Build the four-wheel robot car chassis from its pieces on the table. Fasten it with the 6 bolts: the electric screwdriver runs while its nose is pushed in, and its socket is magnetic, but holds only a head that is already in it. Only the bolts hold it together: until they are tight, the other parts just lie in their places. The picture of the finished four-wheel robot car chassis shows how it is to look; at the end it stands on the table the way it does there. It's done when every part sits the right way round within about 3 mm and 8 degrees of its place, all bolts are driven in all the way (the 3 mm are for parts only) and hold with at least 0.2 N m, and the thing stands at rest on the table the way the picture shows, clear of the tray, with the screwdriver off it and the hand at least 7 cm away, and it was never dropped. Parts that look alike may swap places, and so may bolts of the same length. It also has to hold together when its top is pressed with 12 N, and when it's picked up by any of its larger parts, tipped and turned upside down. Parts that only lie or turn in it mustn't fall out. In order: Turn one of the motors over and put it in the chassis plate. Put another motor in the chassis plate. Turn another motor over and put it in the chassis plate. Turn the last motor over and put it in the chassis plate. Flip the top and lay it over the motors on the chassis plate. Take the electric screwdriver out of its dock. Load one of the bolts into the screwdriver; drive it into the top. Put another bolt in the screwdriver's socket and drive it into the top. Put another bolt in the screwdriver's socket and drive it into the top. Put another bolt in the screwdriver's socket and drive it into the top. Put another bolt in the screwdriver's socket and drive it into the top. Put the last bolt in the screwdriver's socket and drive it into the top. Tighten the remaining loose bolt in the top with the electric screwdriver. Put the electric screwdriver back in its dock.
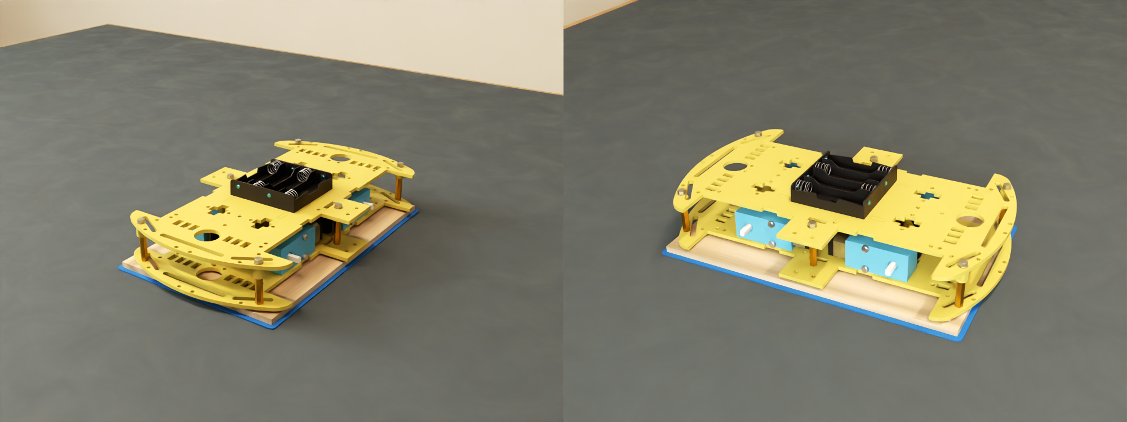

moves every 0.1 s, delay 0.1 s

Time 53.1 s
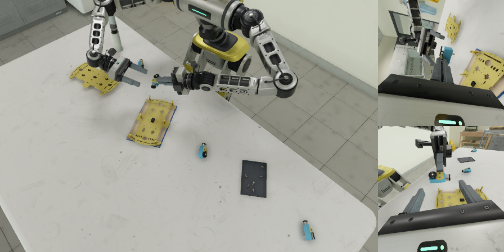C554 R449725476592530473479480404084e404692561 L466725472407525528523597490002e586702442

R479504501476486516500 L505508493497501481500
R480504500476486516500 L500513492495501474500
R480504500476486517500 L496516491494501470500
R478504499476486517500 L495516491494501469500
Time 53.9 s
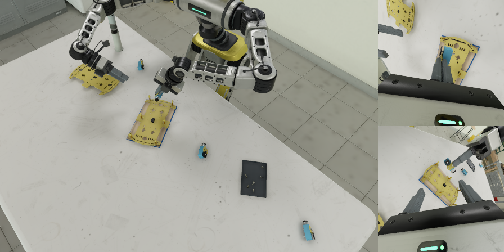C554 R430728477579558478539427444084e405689558 L465736464455587521584549476002e563688437

R482506505479482515500 L498515489493502468500
R483503507481479515500 L498512489494501470500
R484503509483477514500 L499514491495501474500
R486503511484476514500 L498517492496501479500
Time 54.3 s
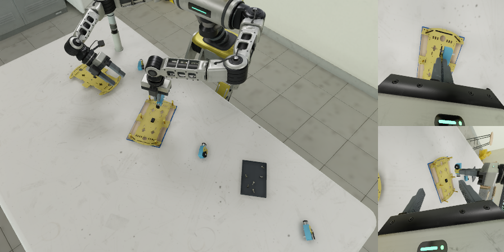C554 R423730479570569481566427482084e405687559 L464742460499599513596505471002e538682441

R486503512484476514500 L498520495497501486500
R486503512484475514500 L500521498498500493500
R487503511484475514500 L501521499499500497500
R488503510484475514500 L500517499
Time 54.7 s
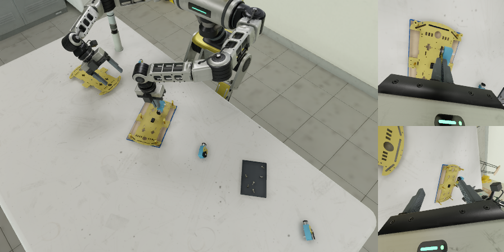C554 R416731485558580488579447531084e404686561 L464752458518598509595486471002e525685447

R486504510484475514500 L500511500
R485503510485475514500
R486502511486475513500 L500501500
R488502514487474512500
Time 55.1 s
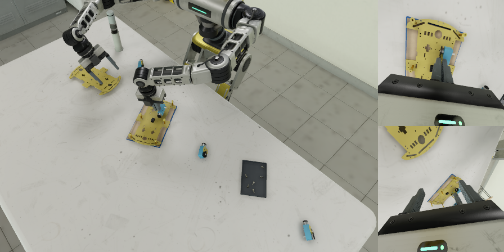C554 R411733489546588489571471564084e403685564 L464754458518598509594486470002e525687447

R490503517490472511500
R492503519493471511500e498495512
R493503522494470511500
R494503525495469510500
